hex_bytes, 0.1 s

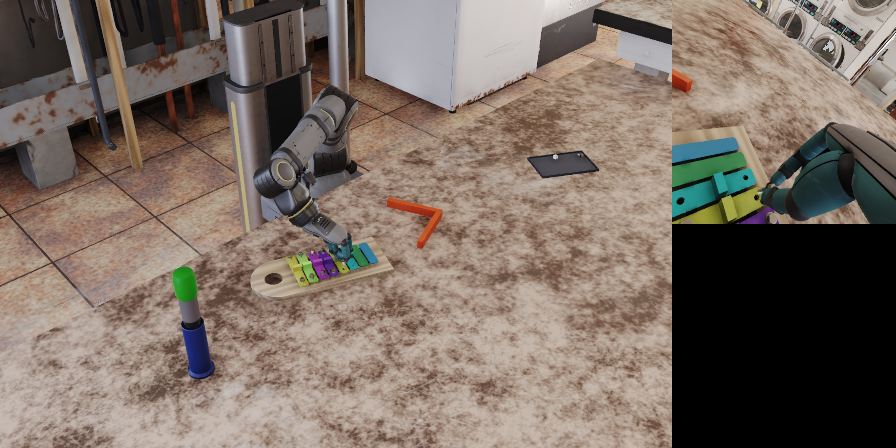R -17 912 1173, 16 97 18, 80 -2 -60, 0, tips 13 29 105, 13 48 105, 5 37 60. Base. Camera 967, -2 58 82, 100 3 0

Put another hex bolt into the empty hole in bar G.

7F57FE8177F98107FFFFF800800800800800800800800800800800800
